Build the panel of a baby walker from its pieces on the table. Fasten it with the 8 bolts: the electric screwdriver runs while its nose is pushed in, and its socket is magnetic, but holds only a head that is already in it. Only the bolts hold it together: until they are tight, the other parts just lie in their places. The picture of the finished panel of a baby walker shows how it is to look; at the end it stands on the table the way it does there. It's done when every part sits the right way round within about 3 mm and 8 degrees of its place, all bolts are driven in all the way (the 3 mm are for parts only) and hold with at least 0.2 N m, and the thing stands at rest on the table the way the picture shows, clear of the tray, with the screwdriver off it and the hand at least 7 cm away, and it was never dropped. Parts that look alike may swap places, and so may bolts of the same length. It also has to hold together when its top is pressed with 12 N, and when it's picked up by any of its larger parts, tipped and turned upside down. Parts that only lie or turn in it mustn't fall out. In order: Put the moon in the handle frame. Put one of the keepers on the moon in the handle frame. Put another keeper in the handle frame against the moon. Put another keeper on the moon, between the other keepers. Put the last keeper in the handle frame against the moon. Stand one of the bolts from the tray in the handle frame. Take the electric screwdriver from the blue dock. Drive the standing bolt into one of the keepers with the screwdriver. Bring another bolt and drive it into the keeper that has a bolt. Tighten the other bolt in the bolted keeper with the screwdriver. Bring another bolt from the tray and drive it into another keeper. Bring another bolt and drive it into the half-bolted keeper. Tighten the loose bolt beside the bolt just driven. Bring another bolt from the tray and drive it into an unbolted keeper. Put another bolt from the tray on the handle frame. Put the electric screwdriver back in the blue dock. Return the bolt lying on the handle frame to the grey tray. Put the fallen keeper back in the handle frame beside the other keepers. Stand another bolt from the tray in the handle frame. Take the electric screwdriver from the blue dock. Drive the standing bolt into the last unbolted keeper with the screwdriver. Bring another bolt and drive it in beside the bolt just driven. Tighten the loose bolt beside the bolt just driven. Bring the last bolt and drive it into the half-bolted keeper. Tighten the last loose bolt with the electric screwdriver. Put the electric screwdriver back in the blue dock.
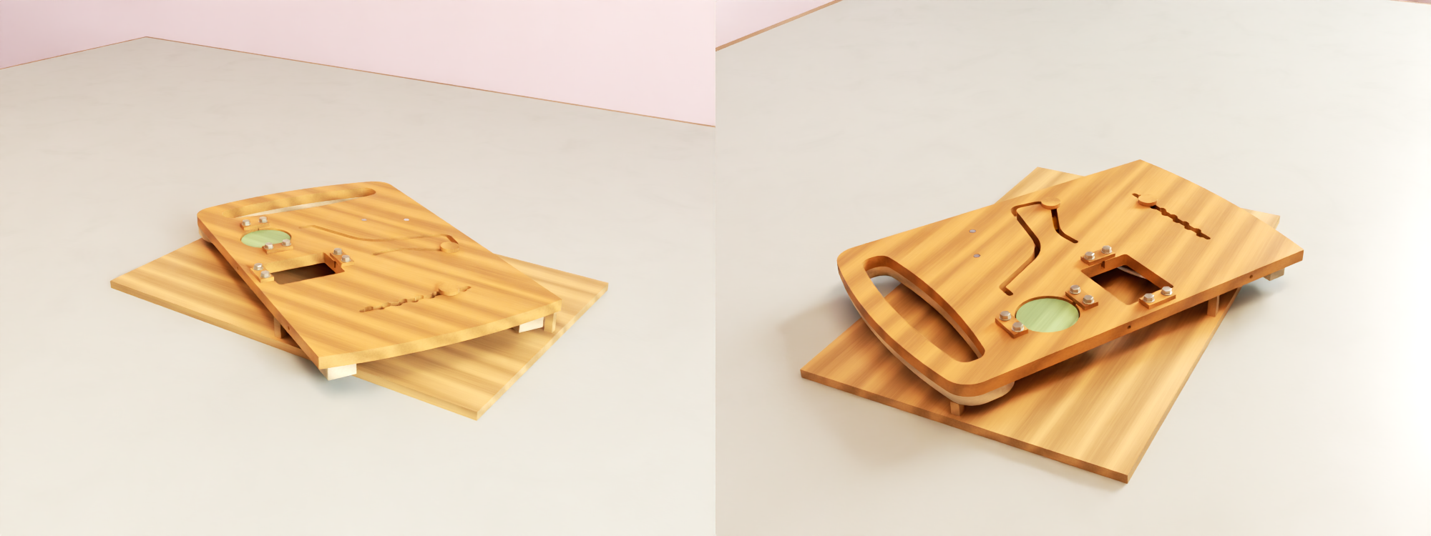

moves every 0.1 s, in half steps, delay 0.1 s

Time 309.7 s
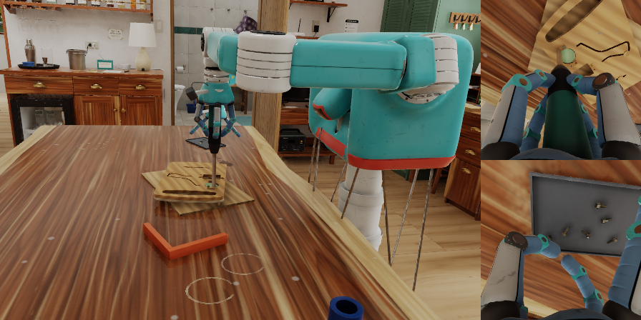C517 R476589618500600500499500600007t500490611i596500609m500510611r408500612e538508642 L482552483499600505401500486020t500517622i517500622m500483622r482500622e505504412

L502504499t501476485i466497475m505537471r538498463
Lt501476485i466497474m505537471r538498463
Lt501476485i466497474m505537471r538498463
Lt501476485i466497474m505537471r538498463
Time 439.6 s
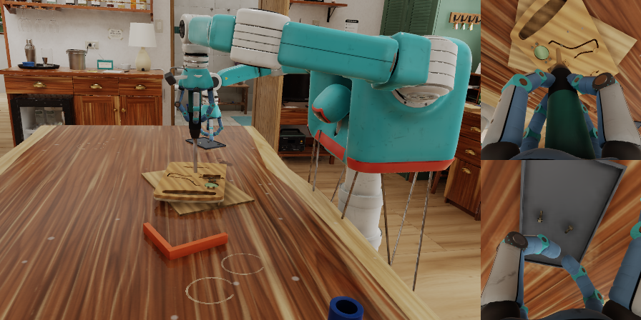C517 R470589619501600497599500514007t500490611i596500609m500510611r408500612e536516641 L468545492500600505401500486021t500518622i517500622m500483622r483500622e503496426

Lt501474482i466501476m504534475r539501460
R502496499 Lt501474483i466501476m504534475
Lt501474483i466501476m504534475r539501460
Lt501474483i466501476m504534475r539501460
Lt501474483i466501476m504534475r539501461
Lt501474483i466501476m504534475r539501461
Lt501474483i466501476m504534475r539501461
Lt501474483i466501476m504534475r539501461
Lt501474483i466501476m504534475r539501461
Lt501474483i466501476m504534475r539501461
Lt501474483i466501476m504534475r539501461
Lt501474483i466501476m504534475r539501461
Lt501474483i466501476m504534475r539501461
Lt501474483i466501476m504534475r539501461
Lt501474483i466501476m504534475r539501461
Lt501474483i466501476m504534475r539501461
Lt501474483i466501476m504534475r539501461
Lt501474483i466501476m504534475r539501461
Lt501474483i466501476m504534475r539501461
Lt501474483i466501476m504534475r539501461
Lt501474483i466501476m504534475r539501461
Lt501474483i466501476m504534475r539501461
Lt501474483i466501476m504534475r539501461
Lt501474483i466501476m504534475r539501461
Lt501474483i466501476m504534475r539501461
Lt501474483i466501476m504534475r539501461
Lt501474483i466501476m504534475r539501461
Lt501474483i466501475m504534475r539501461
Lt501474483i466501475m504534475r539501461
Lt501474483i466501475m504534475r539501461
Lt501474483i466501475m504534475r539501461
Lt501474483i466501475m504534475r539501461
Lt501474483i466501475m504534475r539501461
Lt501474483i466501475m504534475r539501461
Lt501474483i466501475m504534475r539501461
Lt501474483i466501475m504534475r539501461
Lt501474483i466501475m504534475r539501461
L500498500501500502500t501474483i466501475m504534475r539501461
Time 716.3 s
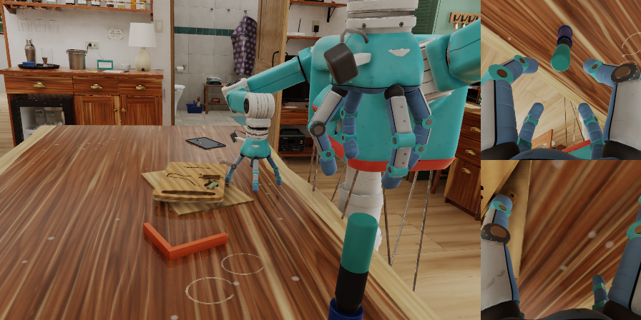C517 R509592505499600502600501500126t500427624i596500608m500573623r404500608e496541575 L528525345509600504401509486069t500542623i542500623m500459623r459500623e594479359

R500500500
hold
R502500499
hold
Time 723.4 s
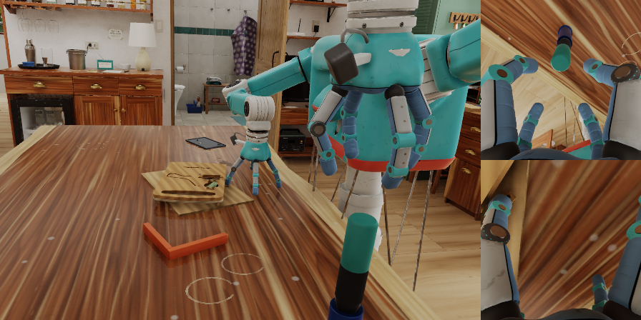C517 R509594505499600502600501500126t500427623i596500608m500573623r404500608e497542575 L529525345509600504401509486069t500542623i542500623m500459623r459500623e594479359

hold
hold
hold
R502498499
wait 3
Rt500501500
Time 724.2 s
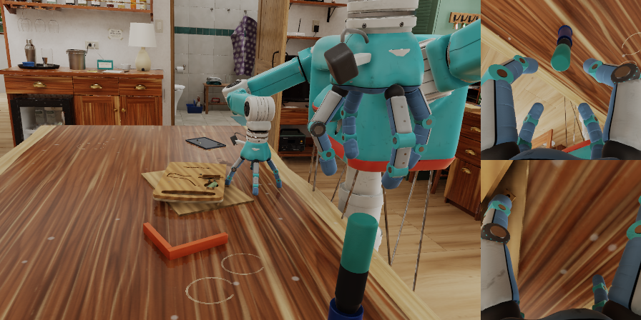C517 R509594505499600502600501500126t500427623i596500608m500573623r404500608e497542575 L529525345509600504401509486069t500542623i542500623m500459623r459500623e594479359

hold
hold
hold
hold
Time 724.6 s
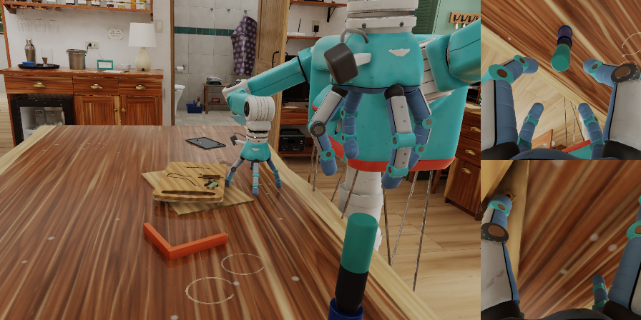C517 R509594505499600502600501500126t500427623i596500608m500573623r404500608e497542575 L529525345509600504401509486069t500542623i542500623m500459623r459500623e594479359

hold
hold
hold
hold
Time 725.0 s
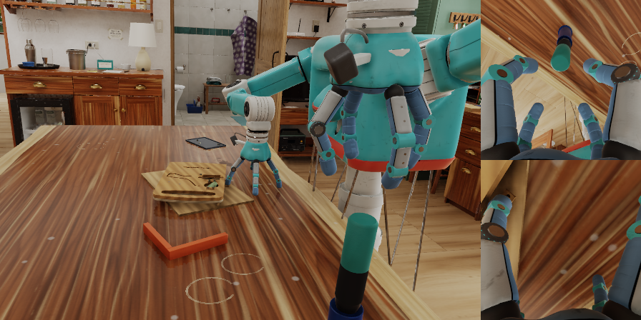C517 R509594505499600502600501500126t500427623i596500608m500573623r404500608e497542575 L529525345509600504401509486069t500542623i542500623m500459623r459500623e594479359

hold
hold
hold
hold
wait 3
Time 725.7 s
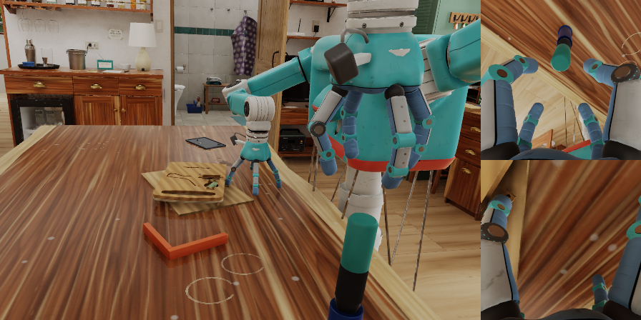C517 R509594505499600502600501500126t500427623i596500608m500573623r404500608e497542575 L529525345509600504401509486069t500542623i542500623m500459623r459500623e594479359

hold
hold
hold
hold
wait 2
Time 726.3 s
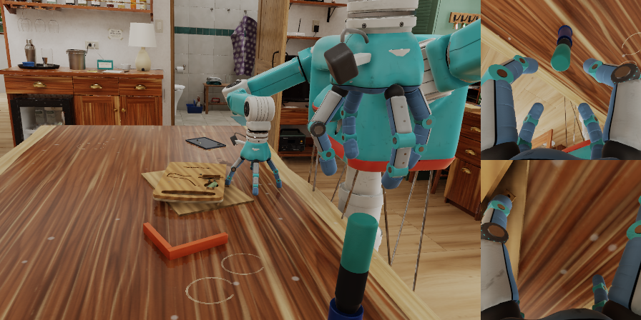C517 R509594505499600502600501500126t500427623i596500608m500573623r404500608e497542575 L529525345509600504401509486069t500542623i542500623m500459623r459500623e594479359

hold
R501498502
R502498506500492500500
R503498509500484500500
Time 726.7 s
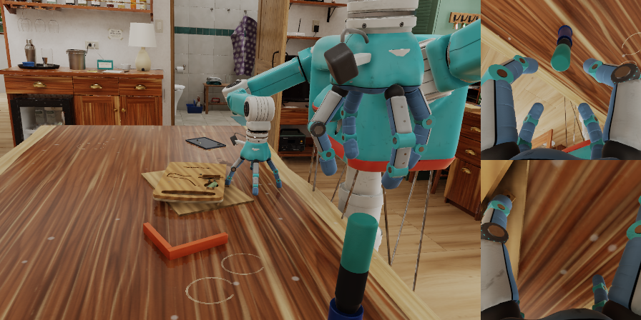C517 R509594505499600502600501501126t500427623i596500608m500573623r404500608e497542575 L529525345509600504401509486069t500542623i542500623m500459623r459500623e594479359

R504498511499482498500
R502498512499484498500
R502496512500482500500
R502496512500482500500
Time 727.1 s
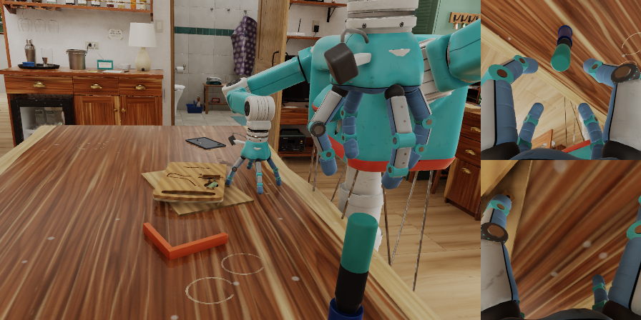C517 R509594508499600501599501514126t500427623i596500608m500573623r404500608e496541578 L529525345509600504401509486069t500542623i542500623m500459623r459500623e594479359

R502498512500482500500
R502498512502482499500
R502498512502482499500
R503498509500482500500
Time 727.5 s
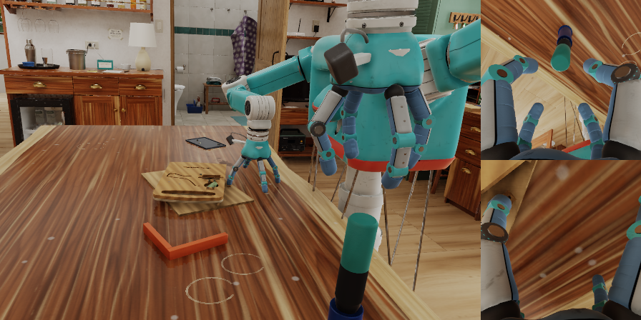C517 R510594510499600502596501528126t500427623i596500608m500573623r404500608e496539580 L529525345509600504401509486069t500542623i542500623m500459623r459500623e594479359

R501498510500482500500
R499498511499482498500
R499498511499482498500
R499498509500482500500
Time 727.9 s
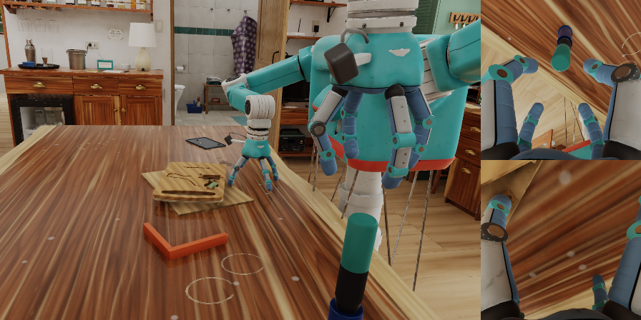C517 R510594513499600501591501541126t500427623i596500608m500573623r404500608e496538582 L529525345509600504401509486069t500542623i542500623m500459623r459500623e594479359

R500498506500488500500
hold
R500496500
hold
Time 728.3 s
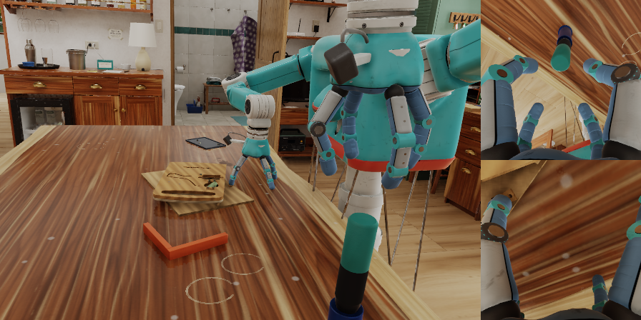C517 R509594514498600501588501547126t500427623i596500608m500573623r404500608e495537584 L529525345509600504401509486069t500542623i542500623m500459623r459500623e594479359

hold
hold
R500496500
R500492500
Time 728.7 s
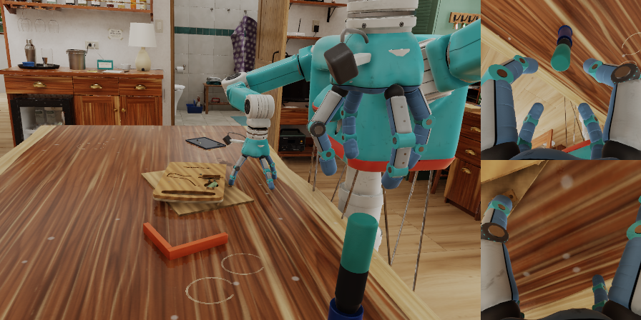C517 R509594514498600501588501547126t500428623i596500608m500573623r404500608e495537584 L529525345509600504401509486069t500542623i542500623m500459623r459500623e594479359

R500486500
R503480501
R503478501t500499500
R503476501
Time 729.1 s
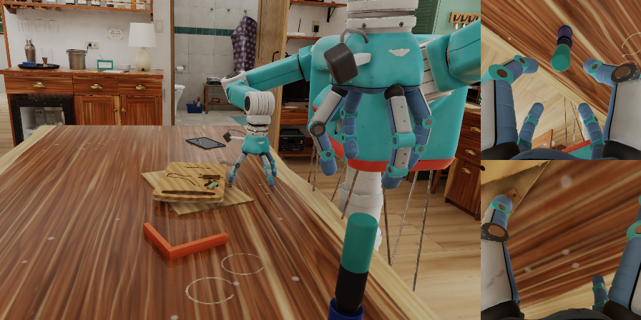C517 R509591514499600501588501547126t500428623i596500608m500573623r404500608e495536584 L529525345509600504401509486069t500542623i542500623m500459623r459500623e594479359

R500480500
R500488500
hold
hold
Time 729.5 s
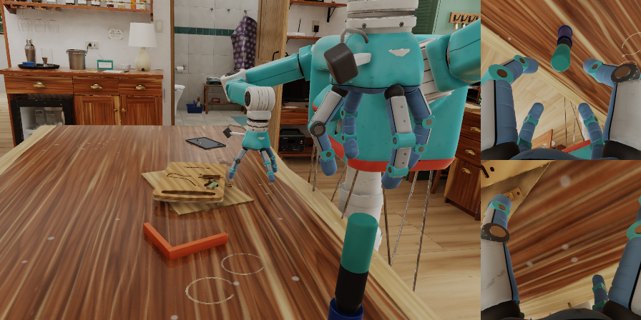C517 R509588514499600501588501547126t500427623i596500608m500573623r404500608e494534584 L529525345509600504401509486069t500542623i542500623m500459623r459500623e594479359

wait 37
R500500500
R498502501
R498504501
R498506501
R498506501
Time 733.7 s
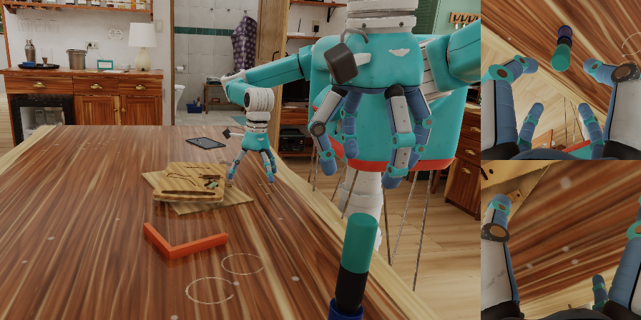C517 R509589514499600501588501547126t500427623i596500608m500573623r404500608e494534584 L528525345509600504401509486069t500542623i542500623m500459623r459500623e594479359

R498506501
R498506501
R500506500
R503506501
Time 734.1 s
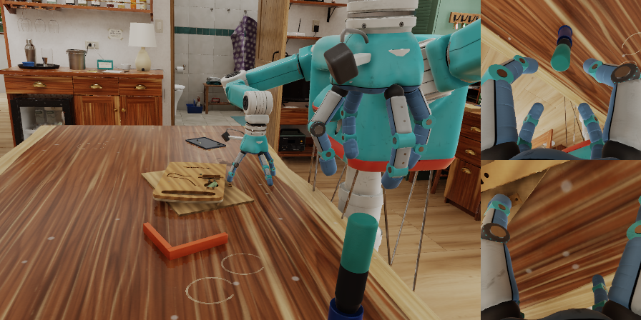C517 R508592514499600501588501547126t500427623i596500608m500573623r404500608e495535584 L529525345509600504401509486069t500542623i542500623m500459623r459500623e594479359

R503506501
R500506500
R500506500
Rt500501500
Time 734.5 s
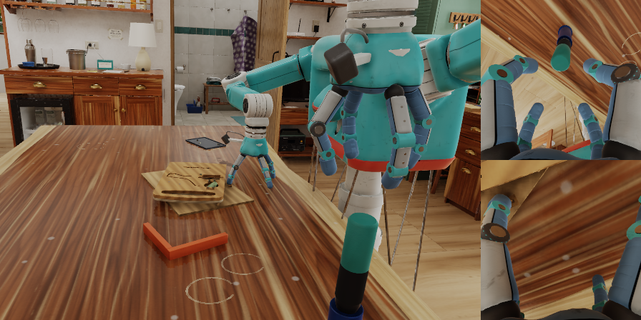C517 R508593514498600501588501547126t500427623i596500608m500573623r404500608e495536584 L529525345509600504401509486069t500542623i542500623m500459623r459500623e594479359

R502500499
hold
hold
hold
hold
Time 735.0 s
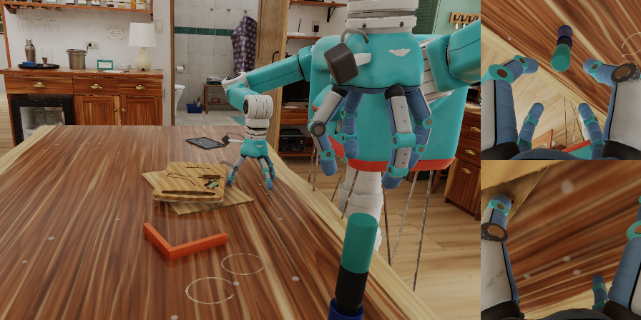C517 R508594514498600501588501547126t500427623i596500608m500573623r404500608e495537584 L529525345509600504401509486069t500542623i542500623m500459623r459500623e594479359

hold
hold
R502498499
R503498497
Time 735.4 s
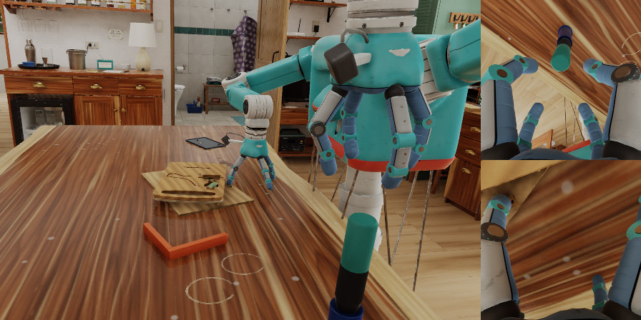C517 R508594514498600501588501547126t500427623i596500608m500573623r404500608e495537584 L529525345509600504401509486069t500542623i542500623m500459623r459500623e594479359

R504498494
R504498492t500502501
R504496492
R504498492
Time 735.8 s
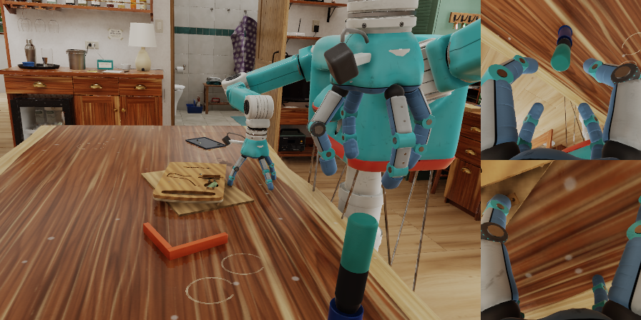C517 R509594513498600501588501547126t500427623i596500608m500573623r404500608e495537583 L529525345509600504401509486069t500542623i542500623m500459623r459500623e594479359

R506498492
R506498492t500500501
R505498490t500499500
R505498490t500500499
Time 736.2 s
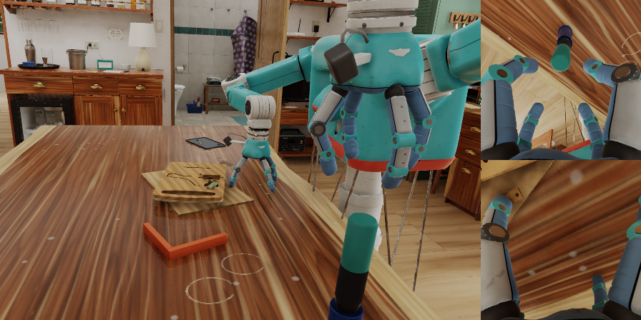C517 R510594511498600501588501547126t500427623i596500608m500573623r404500608e495537581 L529525345509600504401509486069t500542623i542500623m500459623r459500623e594479359

R504498492t500500499
R503498495
hold
R503496497
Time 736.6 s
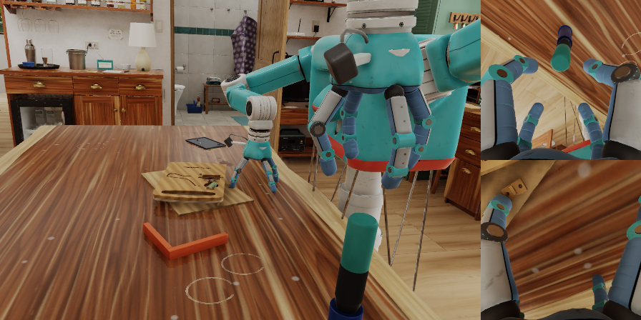C517 R510594509498600501588501547126t500427623i596500608m500573623r404500608e495538579 L529525345509600504401509486069t500542623i542500623m500459623r459500623e594479359

hold
hold
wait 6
R500494500
R500490500
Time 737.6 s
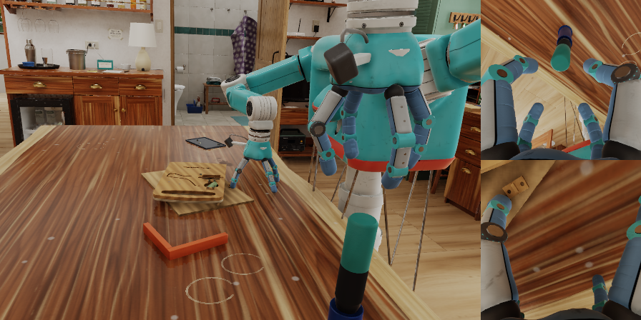C517 R511594509499600501588501547126t500427623i596500608m500573623r404500608e495538579 L529525345509600504401509486069t500542623i542500623m500459623r459500623e594479359

R500484500
R497480499
R494480496
R494482494
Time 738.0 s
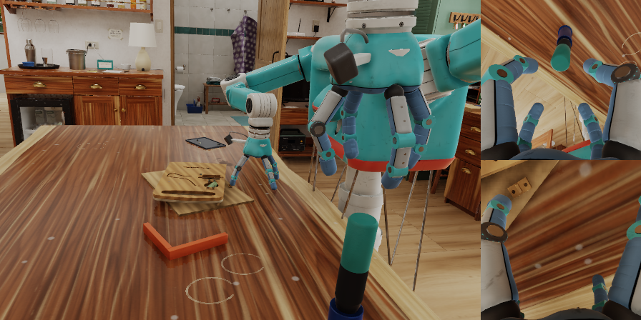C517 R510592509499600501588501547126t500427623i596500608m500573623r404500608e494537579 L529525345509600504401509486069t500542623i542500623m500459623r459500623e594479359

R494484494
R494488496
hold
hold
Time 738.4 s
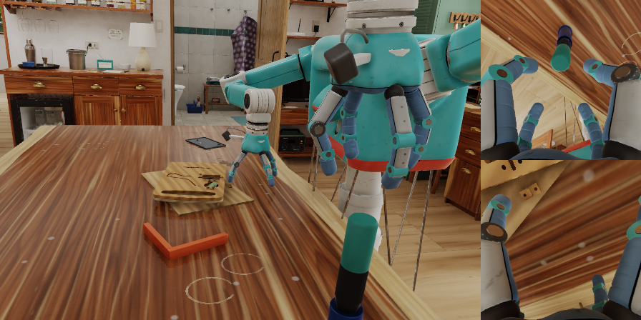C517 R509589507499600501588501547126t500427623i596500608m500573623r404500608e494535578 L529525345509600504401509486069t500542623i542500623m500459623r459500623e594479359

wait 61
R500498500
R497500503
R495502504
R495504504
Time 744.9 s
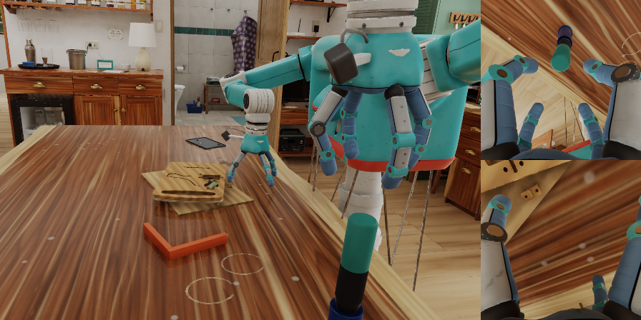C517 R508589508499600501588501547126t500427623i596500608m500573623r404500608e494535578 L529525345509600504401509486069t500542623i542500623m500459623r459500623e594479359

R497504503
R499504503
R499506503
R501506502
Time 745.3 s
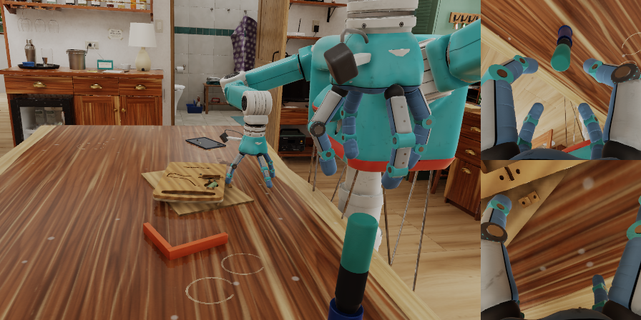C517 R507591508499600501588501547126t500427623i596500608m500573623r404500608e494536579 L529525345509600504401509486069t500542623i542500623m500459623r459500623e594479359

R500506500
R502506499
R502504499
R502502499
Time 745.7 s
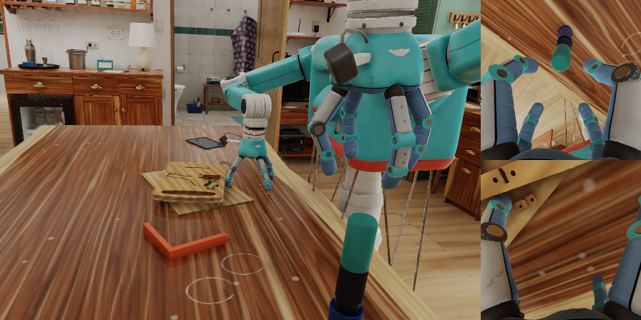C517 R507593508499600501588501547126t500427623i596500608m500573623r404500608e494537579 L528525345509600504401509486069t500542623i542500623m500459623r459500623e594479359

R503500501
R501500502
hold
hold
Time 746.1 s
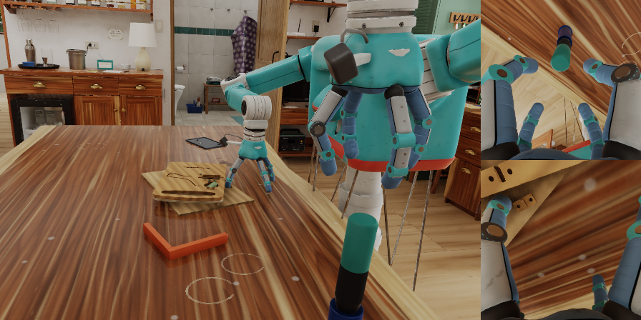C517 R507594509499600501588501547126t500427623i596500608m500573623r404500608e495537579 L529525345509600504401509486069t500542623i542500623m500459623r459500623e594479359

R502496499
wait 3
R501496502
R499496503
R499496503
R499498504
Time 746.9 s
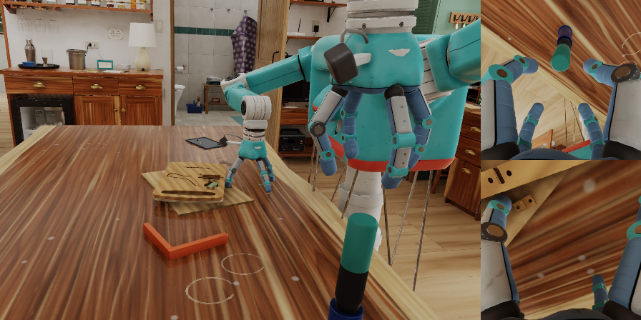C517 R507594509499600501588501547126t500427623i596500608m500573623r404500608e495537579 L529525345509600504401509486069t500542623i542500623m500459623r459500623e594479359

R499498504
R499498504
R499496504
R502496506
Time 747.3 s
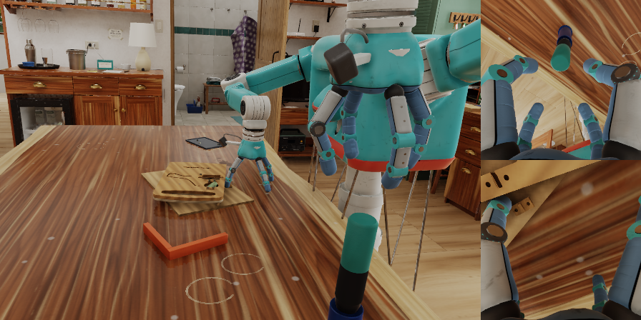C517 R506594510499600501588501547126t500427623i596500608m500573623r404500608e495537580 L529525345509600504401509486069t500542623i542500623m500459623r459500623e594479359

hold
R501498504
R503496503
R505496503
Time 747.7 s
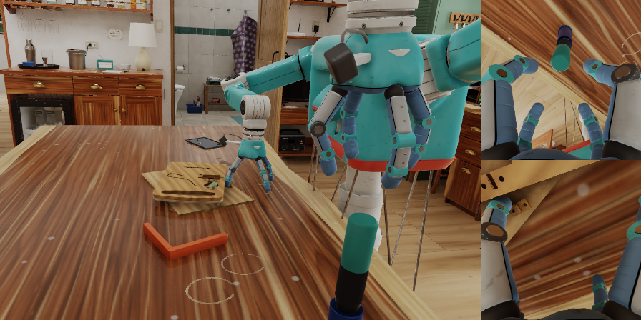C517 R506594510499600501588501547126t500427623i596500608m500573623r404500608e495537581 L529525345509600504401509486069t500542623i542500623m500459623r459500623e594479359

R504496501
R504498501
R507496502
hold
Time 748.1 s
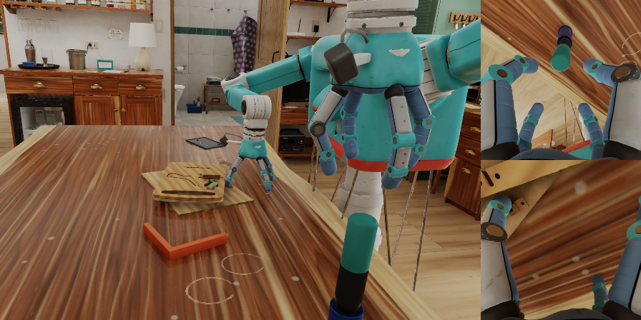C517 R507594511499600501588501547126t500427623i596500608m500573623r404500608e495537581 L529525345509600504401509486069t500542623i542500623m500459623r459500623e594479359

hold
R502498499
hold
hold
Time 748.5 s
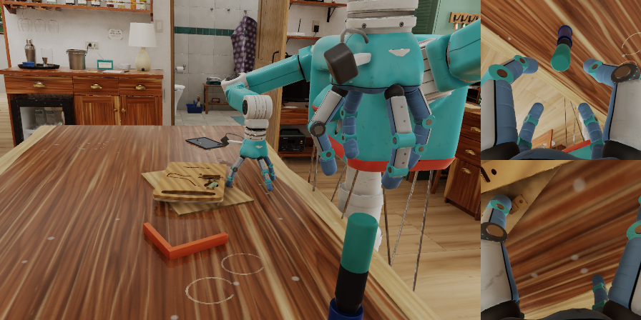C517 R508594511499600501588501547126t500427623i596500608m500573623r404500608e495537581 L528525345509600504401509486069t500542623i542500623m500459623r459500623e594479359

hold
hold
hold
hold
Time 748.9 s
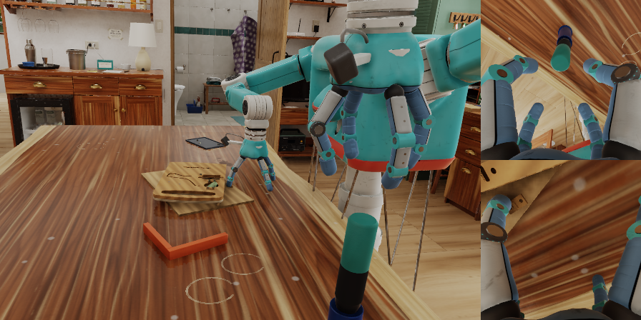C517 R508594511499600501588501547126t500427623i596500608m500573623r404500608e495537581 L528525345509600504401509486069t500542623i542500623m500459623r459500623e594479359

hold
hold
hold
hold
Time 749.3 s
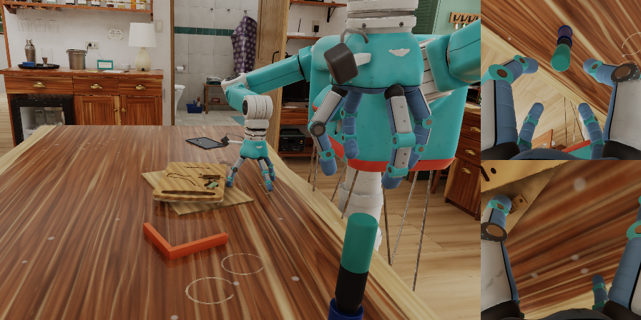C517 R508594511499600501588501547126t500427623i596500608m500573623r404500608e495537581 L528525345509600504401509486069t500542623i542500623m500459623r459500623e594479359

hold
hold
hold
hold
hold
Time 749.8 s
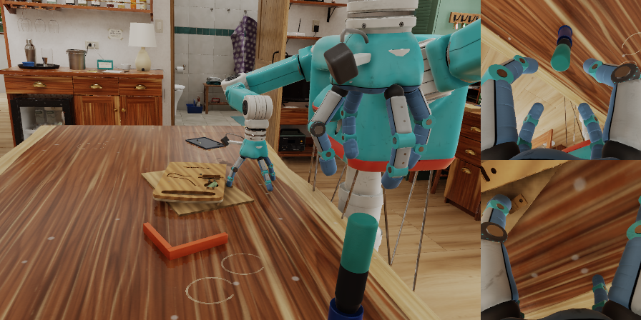C517 R508594511499600501588501547126t500427623i596500608m500573623r404500608e495537581 L529525345509600504401509486069t500542623i542500623m500459623r459500623e594479359

hold
hold
hold
hold
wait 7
